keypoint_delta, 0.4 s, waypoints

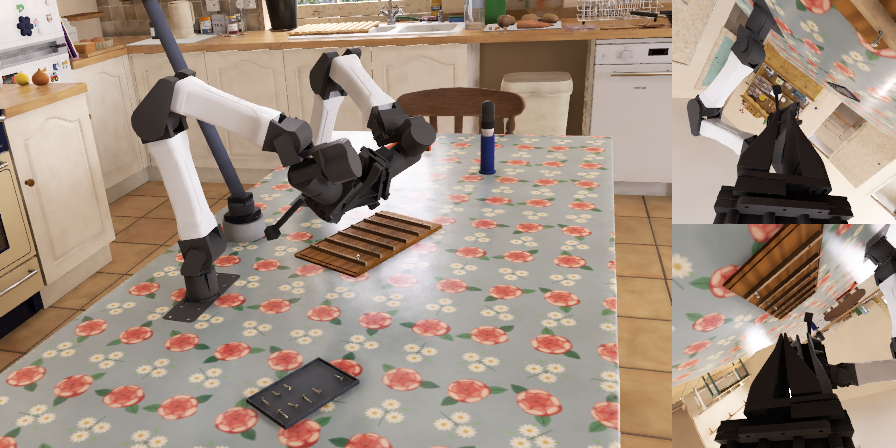R -39 502 1247, 41 58 70, -58 -43 69, 2. L -18 493 1295, -74 20 -64, 65 42 -63, 12. Camera 1389, -3 38 92, 100 7 0

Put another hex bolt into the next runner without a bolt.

R493501513493488515496492507 L500500500500500500500500500
